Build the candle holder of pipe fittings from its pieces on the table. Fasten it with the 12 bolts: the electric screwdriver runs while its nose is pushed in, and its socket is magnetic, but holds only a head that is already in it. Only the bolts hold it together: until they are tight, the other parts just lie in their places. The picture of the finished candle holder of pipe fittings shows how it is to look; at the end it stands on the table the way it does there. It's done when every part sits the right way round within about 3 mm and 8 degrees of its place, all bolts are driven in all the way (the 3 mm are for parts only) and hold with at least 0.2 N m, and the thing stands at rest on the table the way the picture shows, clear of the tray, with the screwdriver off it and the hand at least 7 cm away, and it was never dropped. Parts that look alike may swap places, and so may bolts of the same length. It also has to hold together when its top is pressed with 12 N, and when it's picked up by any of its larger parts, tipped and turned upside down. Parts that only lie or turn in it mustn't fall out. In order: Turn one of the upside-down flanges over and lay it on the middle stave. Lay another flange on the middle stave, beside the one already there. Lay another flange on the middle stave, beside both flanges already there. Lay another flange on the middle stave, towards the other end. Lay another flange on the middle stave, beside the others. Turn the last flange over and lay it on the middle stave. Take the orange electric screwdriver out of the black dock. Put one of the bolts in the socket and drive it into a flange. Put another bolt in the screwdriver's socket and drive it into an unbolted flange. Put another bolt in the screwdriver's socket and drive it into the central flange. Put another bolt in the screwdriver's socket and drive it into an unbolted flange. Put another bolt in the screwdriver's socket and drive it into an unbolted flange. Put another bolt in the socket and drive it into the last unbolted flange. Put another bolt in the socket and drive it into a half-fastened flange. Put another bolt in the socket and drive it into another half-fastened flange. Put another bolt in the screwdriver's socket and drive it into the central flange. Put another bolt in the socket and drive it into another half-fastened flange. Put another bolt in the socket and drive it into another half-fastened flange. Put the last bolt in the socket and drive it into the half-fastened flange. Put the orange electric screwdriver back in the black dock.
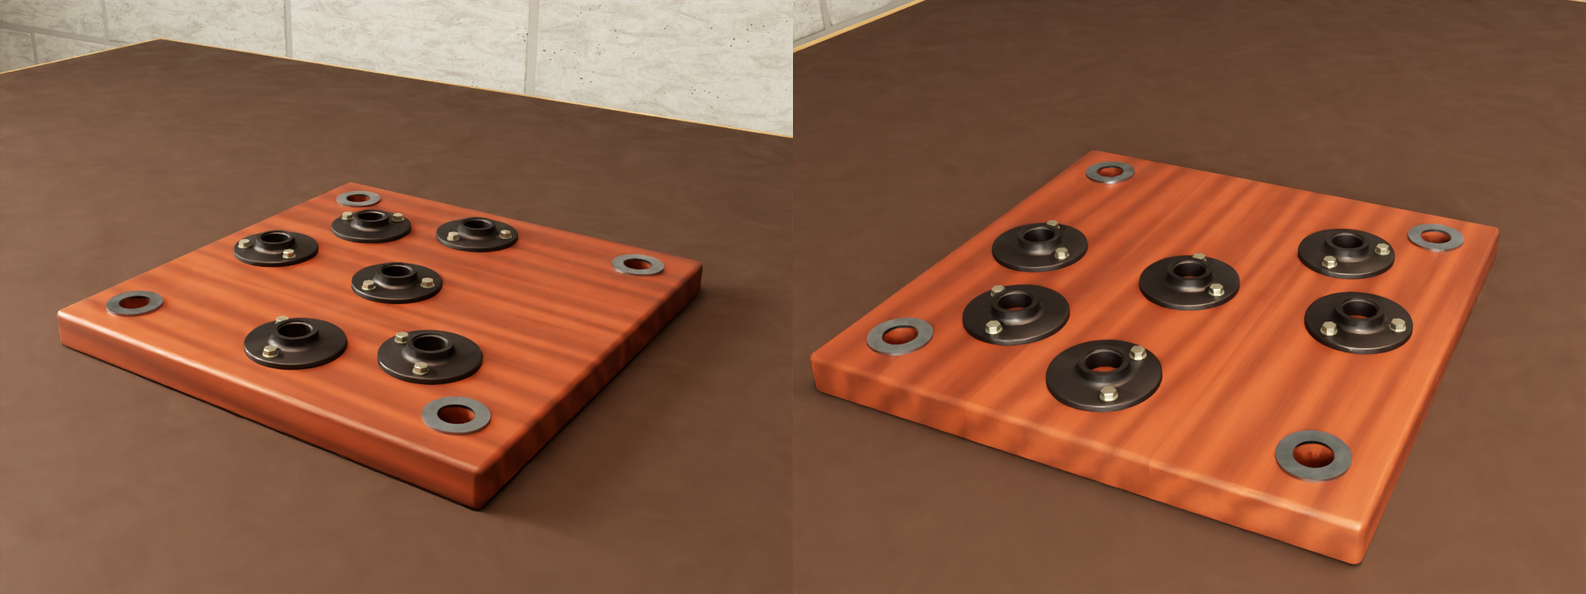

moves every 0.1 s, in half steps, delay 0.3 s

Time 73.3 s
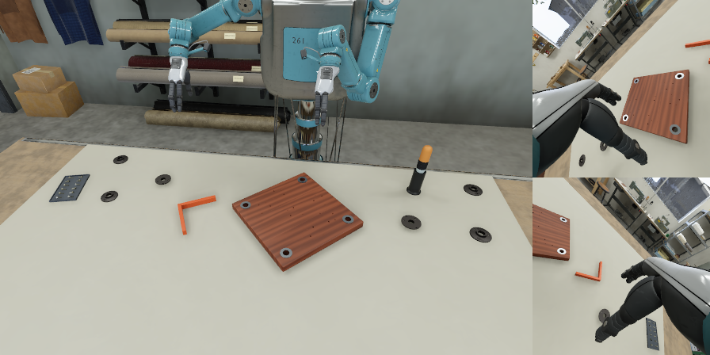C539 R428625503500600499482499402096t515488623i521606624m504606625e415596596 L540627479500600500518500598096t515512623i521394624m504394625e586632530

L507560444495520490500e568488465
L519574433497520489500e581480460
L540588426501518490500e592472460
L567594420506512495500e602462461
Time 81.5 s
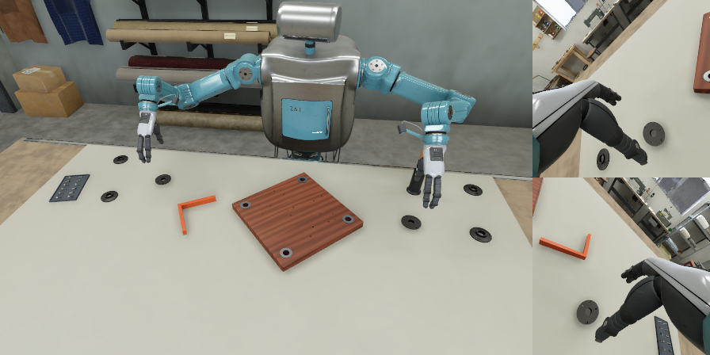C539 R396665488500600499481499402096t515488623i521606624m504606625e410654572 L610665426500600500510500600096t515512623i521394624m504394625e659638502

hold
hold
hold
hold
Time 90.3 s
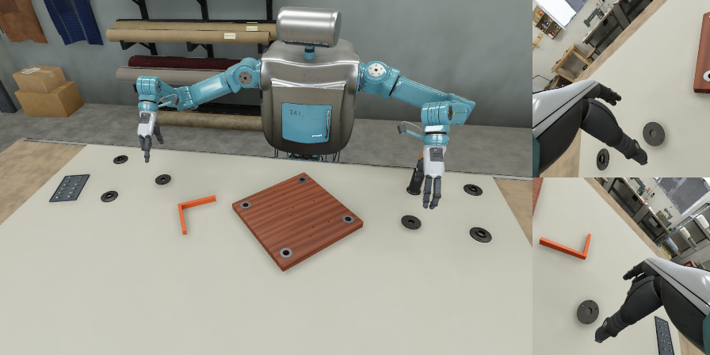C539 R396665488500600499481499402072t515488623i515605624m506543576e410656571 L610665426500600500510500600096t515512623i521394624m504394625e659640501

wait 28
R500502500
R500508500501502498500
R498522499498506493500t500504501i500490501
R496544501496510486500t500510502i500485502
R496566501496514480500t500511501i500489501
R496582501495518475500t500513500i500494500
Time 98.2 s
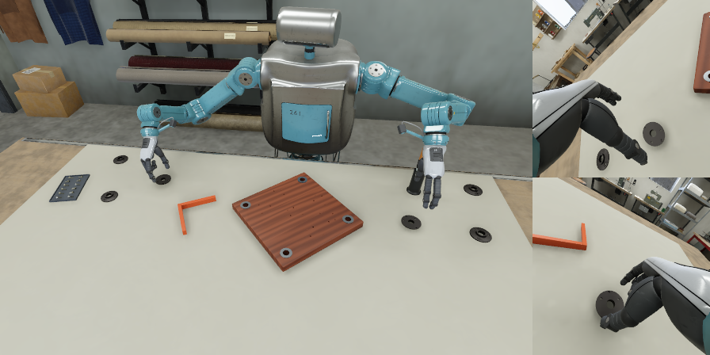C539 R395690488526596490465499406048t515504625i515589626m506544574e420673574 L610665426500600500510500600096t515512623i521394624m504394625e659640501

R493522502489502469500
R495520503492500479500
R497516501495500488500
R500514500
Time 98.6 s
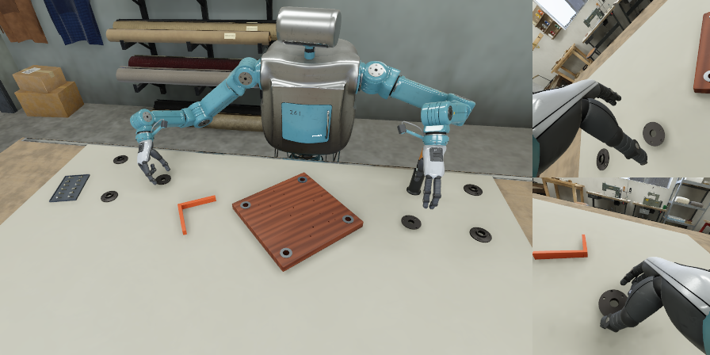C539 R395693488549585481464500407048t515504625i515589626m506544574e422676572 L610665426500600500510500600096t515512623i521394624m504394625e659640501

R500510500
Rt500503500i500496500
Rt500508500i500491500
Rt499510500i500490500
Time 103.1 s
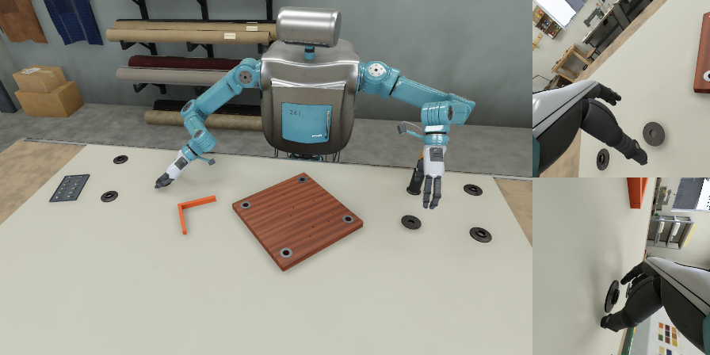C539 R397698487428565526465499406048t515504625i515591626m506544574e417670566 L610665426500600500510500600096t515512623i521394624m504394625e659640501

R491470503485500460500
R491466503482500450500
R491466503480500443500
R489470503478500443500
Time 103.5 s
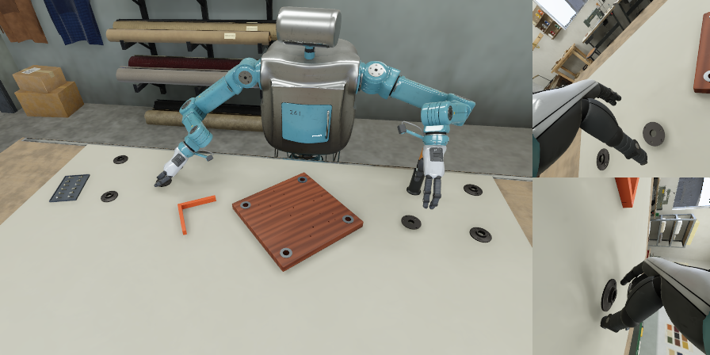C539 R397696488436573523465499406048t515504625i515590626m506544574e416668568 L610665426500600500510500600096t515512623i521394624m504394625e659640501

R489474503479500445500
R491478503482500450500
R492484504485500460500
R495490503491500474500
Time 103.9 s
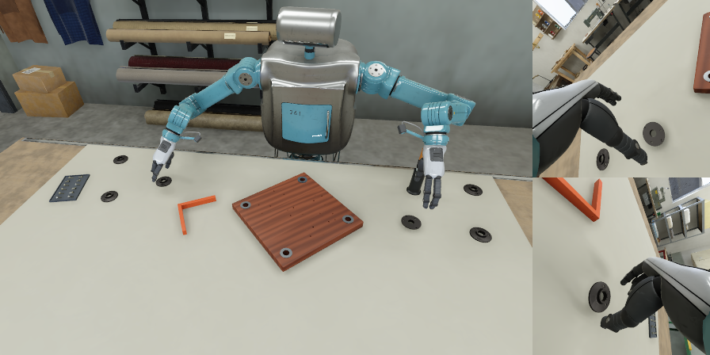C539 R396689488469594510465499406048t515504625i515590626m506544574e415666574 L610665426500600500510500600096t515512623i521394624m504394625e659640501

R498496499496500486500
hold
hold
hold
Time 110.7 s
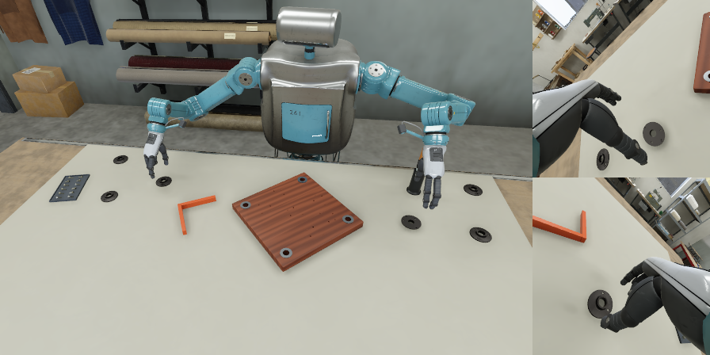C539 R396686488500600498465499406048t515504625i515590626m506544574e417669574 L610665426500600500510500600096t515512623i521394624m504394625e659640501

hold
hold
hold
hold
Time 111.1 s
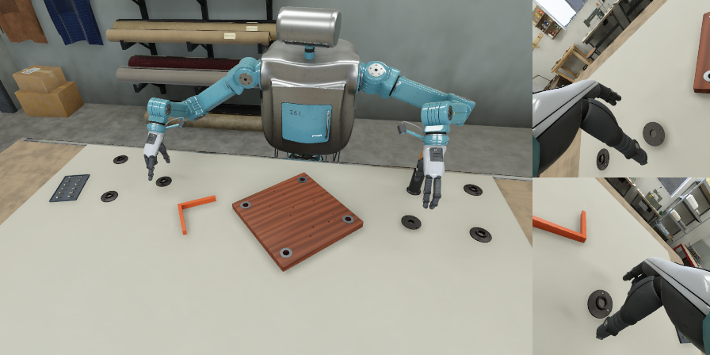C539 R396686488500600498465499406069t515490624i515604624m506544574e417669574 L610665426500600500510500600096t515512623i521394624m504394625e659640501

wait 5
Rt500508502i500497501
R500500500500498500500t500514502i500492502
R500502500500492500500t500516499i500489501
R500506500500480500500t500513495i500488501
R500508500502468501500t500510489i500489494
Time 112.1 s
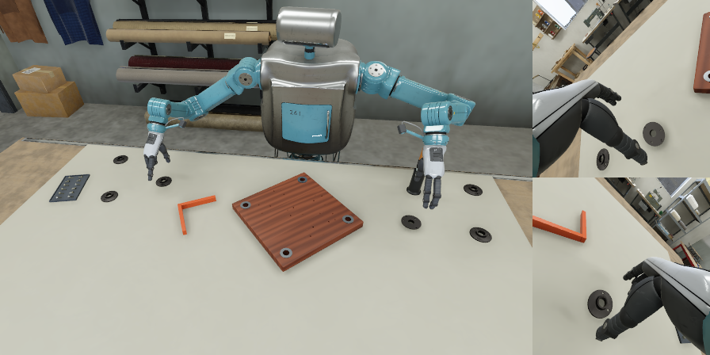C539 R396686488500600498465499406068t515492624i515604624m506544574e417669574 L610665426500600500510500600096t515512623i521394624m504394625e659640501

R500512500502456501500t501511484i500488488
R501516498502448501500t501510487i501488483
R500516500502442501500t501508492i501490487e490488484
R502514501500438500500t500503497i501491493
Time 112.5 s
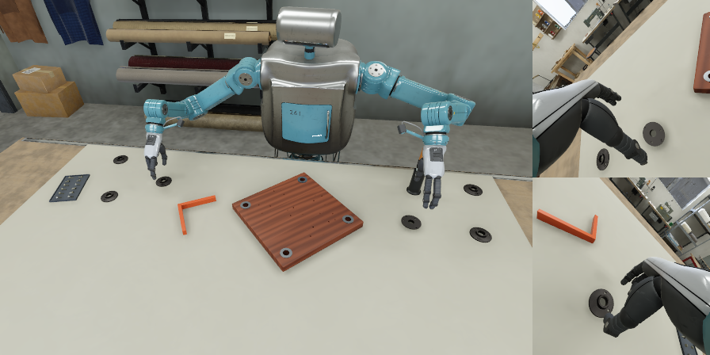C539 R396687488500600499482499402041t515509617i515588623m506544574e417668575 L610665426500600500510500600096t515512623i521394624m504394625e659640501

R503516499501438498500t500504499i500497498
R503516499502438501500i500499500
R502516501502440501500t501506499i501496499m500500499
R500514500502442501500t501511497i502489496m500500497
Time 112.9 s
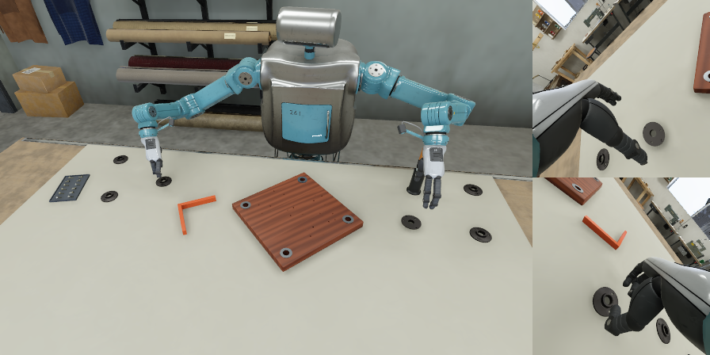C539 R396690488500600500526500403026t516518607i516574608m506544574e414665572 L610665426500600500510500600096t515512623i521394624m504394625e659640501

R500512500500452500500t502517494i503482492
R502508501500462500500t501515495i502486494m500500497
R502506501500476500500t500492502i499508503m500500502
R500504500502488501500m500500502
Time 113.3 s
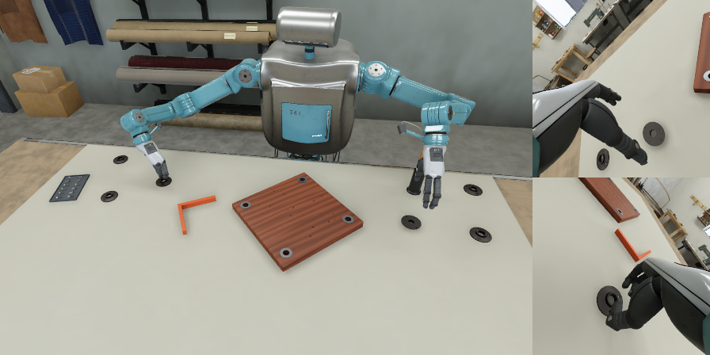C539 R396694488499600501564501423014t517527605i518567605m506544572e411660565 L610665426500600500510500600096t515512623i521394624m504394625e659640501

Ri498513505
R501500498499498502500m500500502
hold
R500500500500500500500
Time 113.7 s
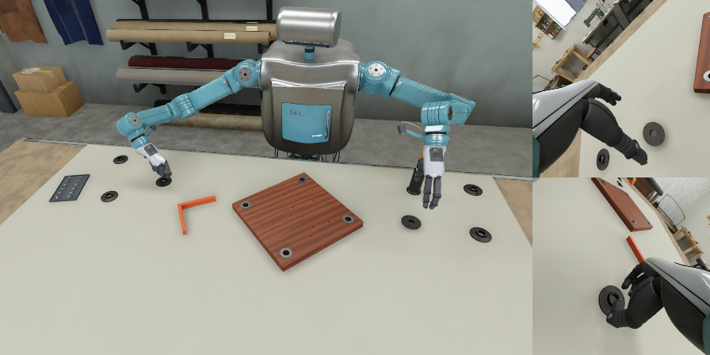C539 R396695488499600501575502434017t517525606i517570606m506544573e411659560 L610665426500600500510500600096t515512623i521394624m504394625e659640501

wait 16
R500502500
R500508500
R501514498
R503516499
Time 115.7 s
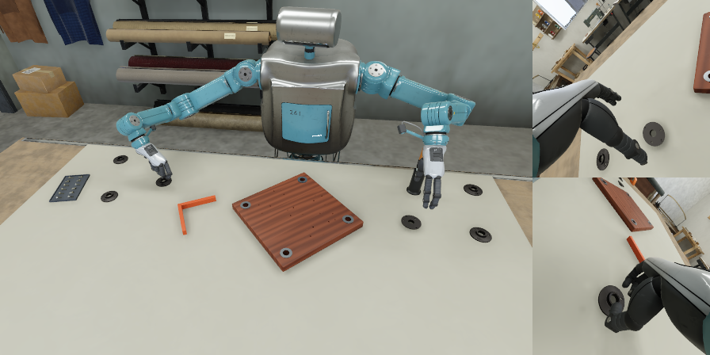C539 R396695488498600501576502435021t517522606i517572607m506544574e411659560 L610665426500600500510500600096t515512623i521394624m504394625e659640501

R502516501
R499516502
R500514500
R501512498
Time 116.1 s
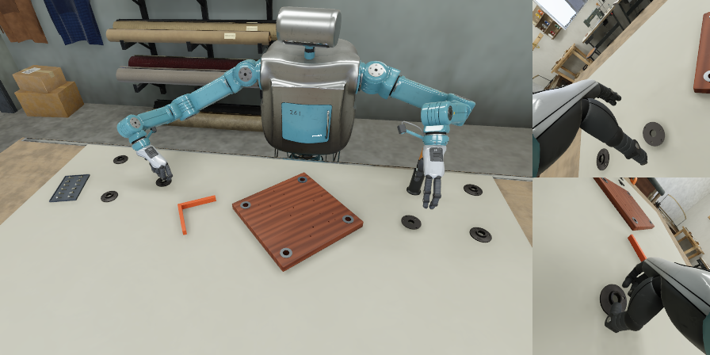C539 R396697488499600501576502435021t517522606i517572607m506544574e411660560 L610665426500600500510500600096t515512623i521394624m504394625e659640501

R500508500
hold
hold
Rt500502500i500498500
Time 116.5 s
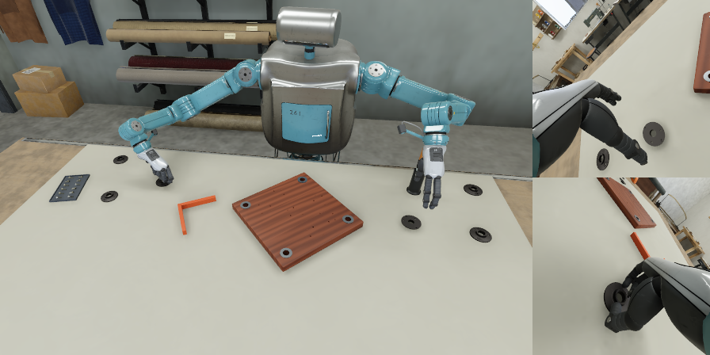C539 R396700488498600501576502435021t517522606i517572607m506544574e412661560 L610665426500600500510500600096t515512623i521394624m504394625e659640501

Rt500507500i500493500
Rt500509501i500494501
Rt500502500i500499500m500500499
Rt500503499i500498499m500500497
Rt500502498i501497498
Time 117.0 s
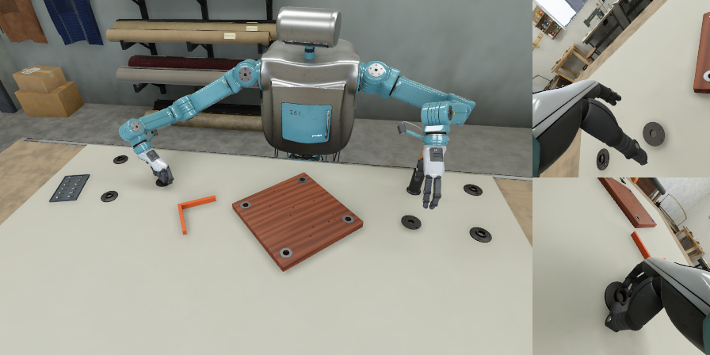C539 R396701488498600501576502435019t517523606i517570607m506544574e412661560 L610665426500600500510500600096t515512623i521394624m504394625e659640501

Rt500503498i501496498m500500497
Rt501504499i501496499m500500497
Ri500495499m500500497
Rm500500497
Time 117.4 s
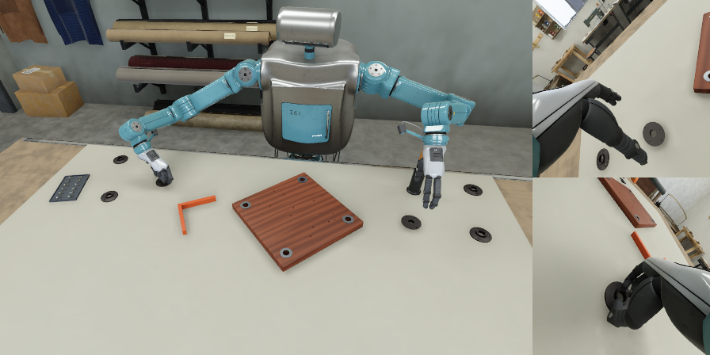C539 R396701488498600501576502435012t517528606i517567607m506544572e412661560 L610665426500600500510500600096t515512623i521394624m504394625e659640501

Rt500505499m500500497
Ri501495498m500500497
Rm500500497
Rm500500497
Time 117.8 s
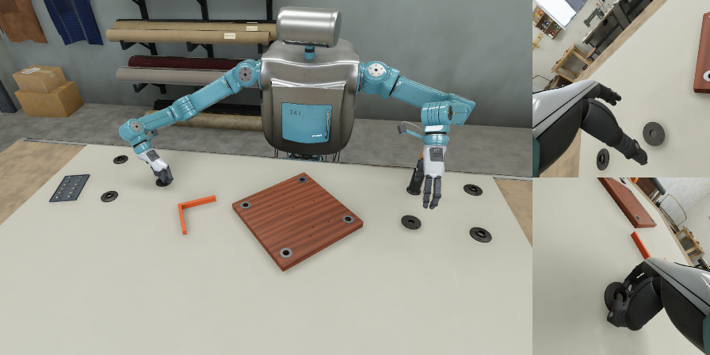C539 R396701488498600501576502435012t517528606i517566607m506544569e412661560 L610665426500600500510500600096t515512623i521394624m504394625e659640501

hold
Rm500501498
hold
hold
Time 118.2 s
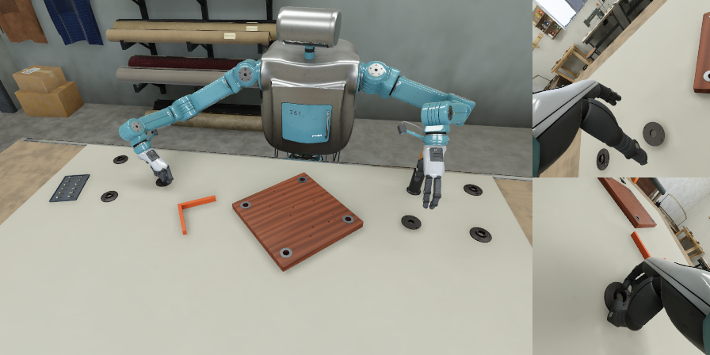C539 R396700488498600501576502435012t517528606i517566607m506544565e412661560 L610665426500600500510500600096t515512623i521394624m504394625e659640501

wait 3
R500498500
R501492498
R503482497500502500500
R509470497500504500500t501506498
R521458494500506500500
R531452487498508499500
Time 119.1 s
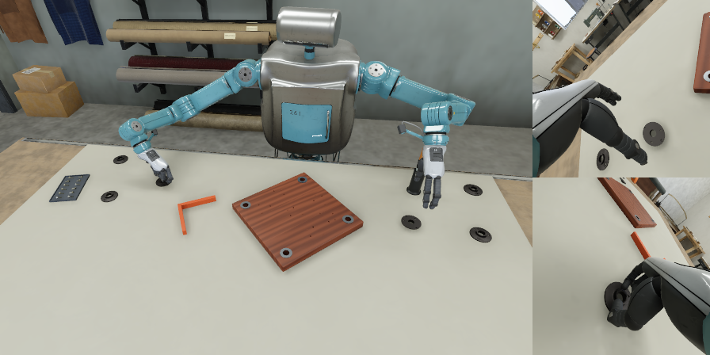C539 R396700488498600501576502435012t517528607i518566607m506545563e412661560 L610665426500600500510500600096t515512623i521394624m504394625e659640501

R543452482498510499500
R550458480501512498500
R558470476501514498500
R565480474500514500500
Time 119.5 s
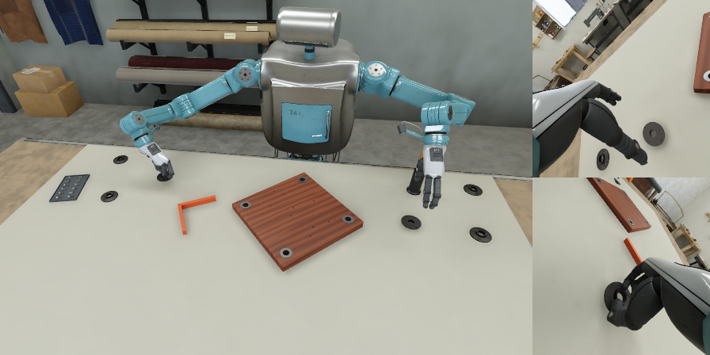C539 R401692486498600501573502431012t518528607i518566607m506545563e411659561 L610665426500600500510500600096t515512623i521394624m504394625e659640501

R567492473500512500500
R569498473498512499500
R570500471499514497500
R570500471499514497500
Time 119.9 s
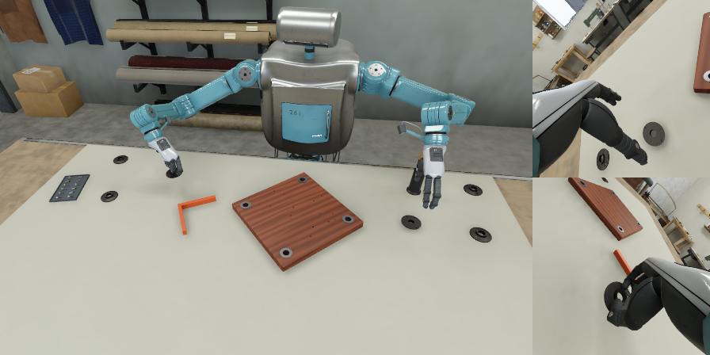C539 R413685481499600502566502425012t518528607i518566607m506545563e411660560 L610665426500600500510500600096t515512623i521394624m504394625e659640501

R570500471500514500500
R572500472500512500500
R572498470498512499500
R572498472498514499500
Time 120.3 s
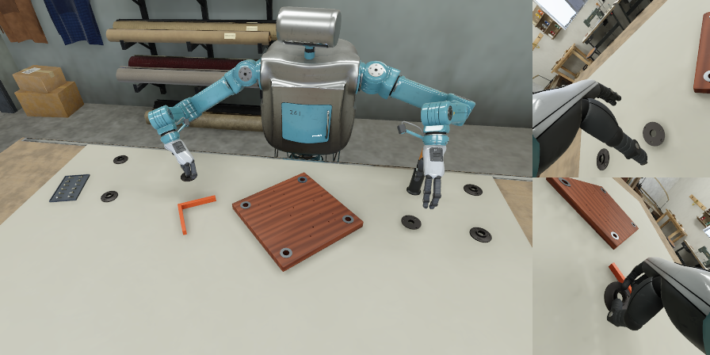C539 R428685475499600501558501418012t518528607i518566607m506545563e413663557 L610665426500600500510500600096t515512623i521394624m504394625e659640501

R572498472500514500500
R570500471501514498500e529524453
R570500471499512497500
R570500471498512499500
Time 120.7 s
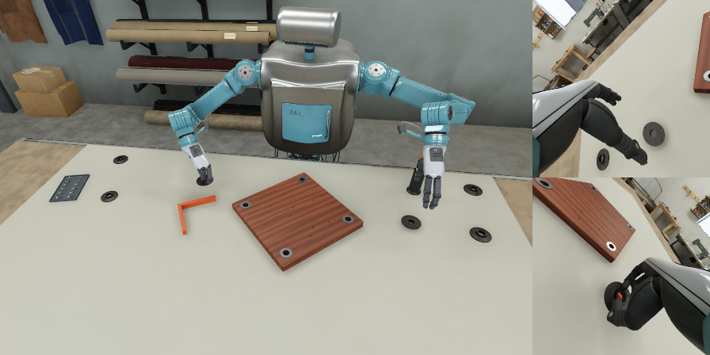C539 R443685468499600501549501413012t518528607i518566607m506545563e417667549 L610665426500600500510500600096t515512623i521394624m504394625e659640501

R569498473500514500500
R570498471500514500500t500506497
R570498471500512500500
R570498471498512499500
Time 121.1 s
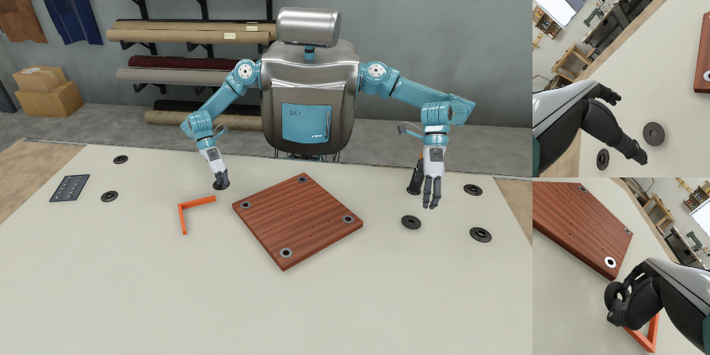C539 R458685462500600501541501409012t518528607i518566607m506545563e423672539 L610665426500600500510500600096t515512623i521394624m504394625e659640501

R572500472498514499500
R572500472500514500500
R570500471500514500500i501494498
R569500473500514500500
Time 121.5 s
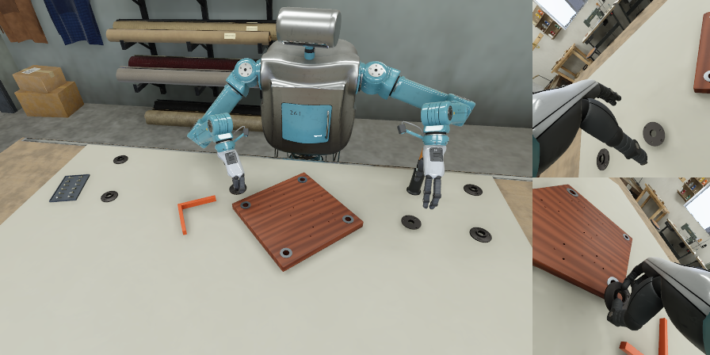C539 R473684455500600501531501405012t518529607i518566607m506545563e432674528 L610665426500600500510500600096t515512623i521394624m504394625e659640501

R572500472498512499500
R572500472498512499500
R570500471500514500500
R570500471500514500500
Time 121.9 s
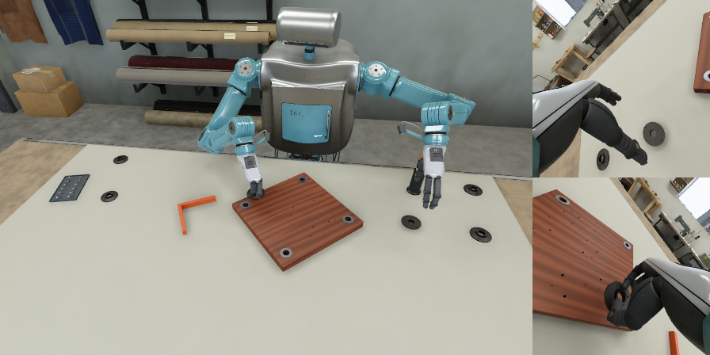C539 R489685449501600502521502402012t518529607i518566608m506545563e443675518 L610665426500600500510500600096t515512623i521394624m504394625e659640501

R569504473500512500500e545480464
R567510475498512499500e530468465
R560516477498512499500e522466469
R550520480498510499500e520472475
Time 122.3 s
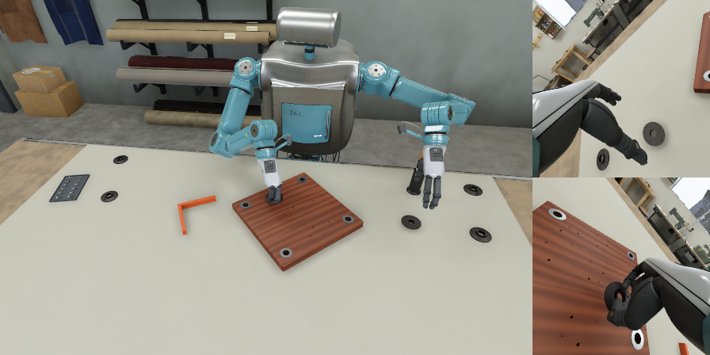C539 R504685443501600502511502401012t518529607i518566608m506545563e456674509 L610665426500600500510500600096t515512623i521394624m504394625e659640501

R534522485500508500500
R521520492
R509512497
R503506499
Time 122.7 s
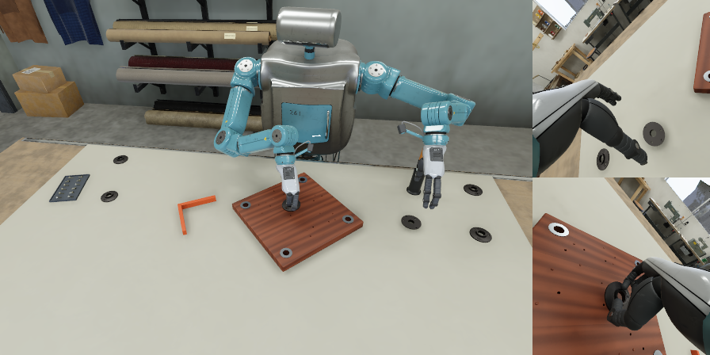C539 R517688437501600501503501400012t518529607i518566608m506545563e462668502 L610665426500600500510500600096t515512623i521394624m504394625e659640501

hold
hold
hold
hold
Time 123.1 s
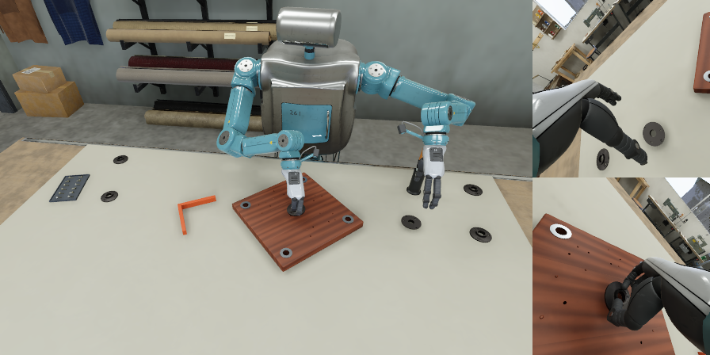C539 R520691436501600502501502400012t518529607i518566608m506545563e464668502 L610665426500600500510500600096t515512623i521394624m504394625e659640501

hold
R500500500
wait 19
Rt499505498
hold
hold
Rt500505498
hold
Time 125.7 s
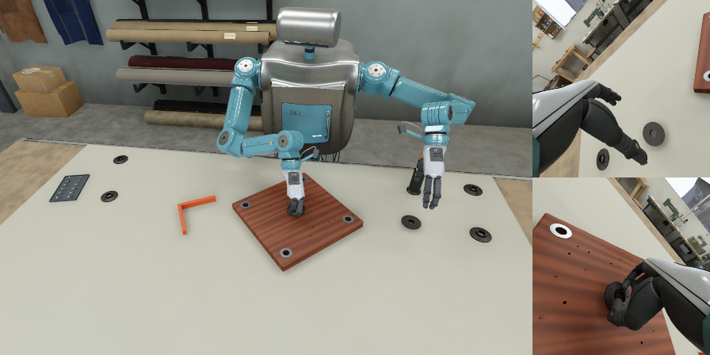C539 R519691436501600502501502400012t518529607i518566608m506545563e464668502 L610665426500600500510500600096t515512623i521394624m504394625e659640501

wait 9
Rt501505498
hold
hold
hold
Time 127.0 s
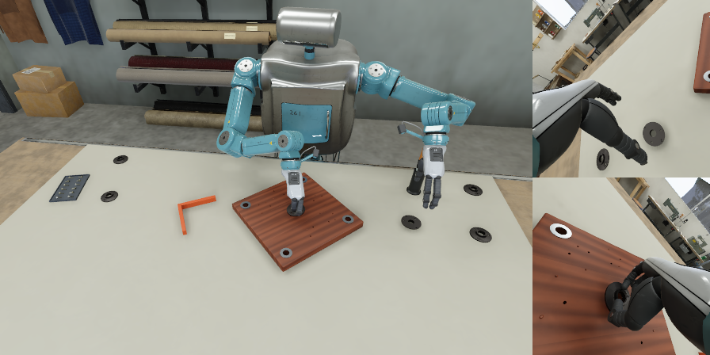C539 R519691436501600502501502400012t517528607i518566608m506545563e464668502 L610665426500600500510500600096t515512623i521394624m504394625e659640501

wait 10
R500500500499500502500
R500502500499500504500
R500502500500500508500
R500504500499500510500
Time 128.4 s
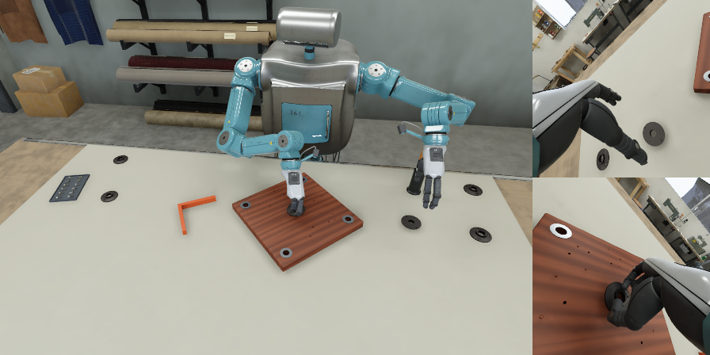C539 R519691436501600502501502400012t517528607i518566608m506545563e464668502 L610665426500600500510500600096t515512623i521394624m504394625e659640501

R499504502499500510500
R499506502500500508500
R500506500500500506500
R500506500499500504500
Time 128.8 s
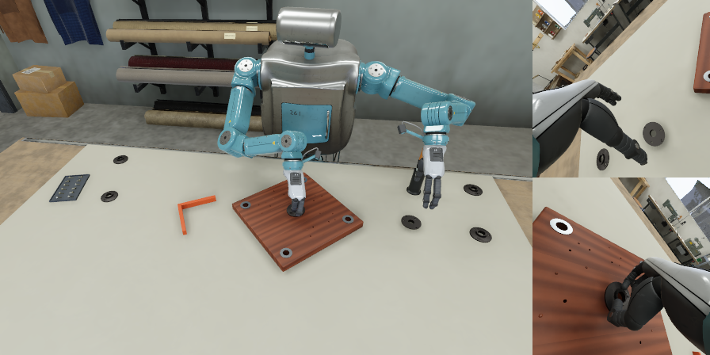C539 R519692436495600501501501400012t517528607i518566608m506545563e465667501 L610665426500600500510500600096t515512623i521394624m504394625e659640501

R500506500499500502500
R499506502
R500504500
R500504500
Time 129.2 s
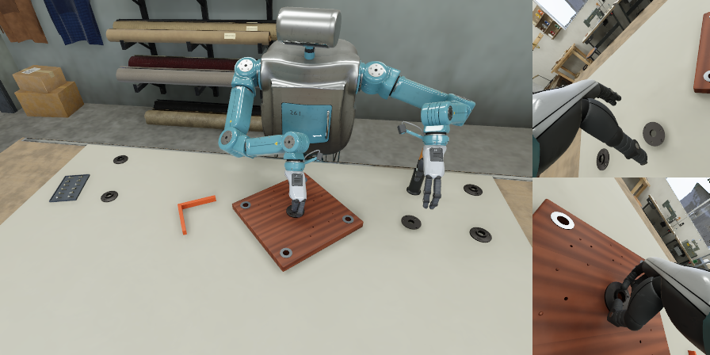C539 R519693436491600500501500400012t517528607i518566608m506545563e466667501 L610665426500600500510500600096t515512623i521394624m504394625e659640501

hold
Rt500506498
hold
hold
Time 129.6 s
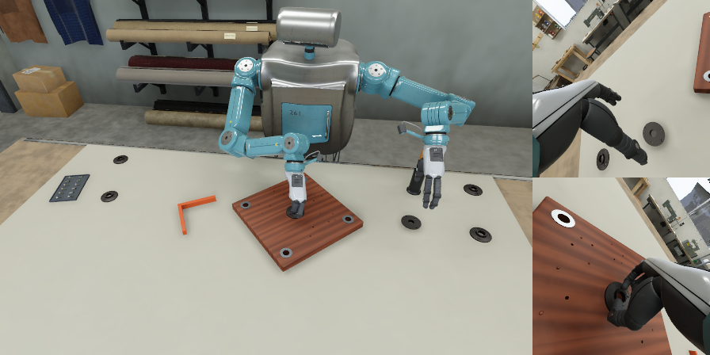C539 R519694436491600501501501400012t517528607i518566608m506545563e466668501 L610665426500600500510500600096t515512623i521394624m504394625e659640501

R500500500
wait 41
Ri501494497
hold
hold
hold
hold
hold
hold
hold
hold
hold
hold
hold
hold
hold
hold
hold
hold
hold
hold
hold
hold
hold
hold
hold
hold
hold
hold
hold
Rt501505498
hold
hold
hold
hold
hold
hold
hold
hold
hold
hold
hold
hold
hold
hold
hold
hold
hold
hold
hold
hold
hold
hold
hold
hold
hold
hold
hold
hold
hold
hold
hold
hold
Rt500503499i500497499
Rt500501500i500499500
Rt500499500i500501500
Rt500498500i500502500
Rt500497501i500503500
Rt499494500i499505500m500499503
Rt499493500i499506500m500500506
Rm500500506
Rm500500506
Rm500500505
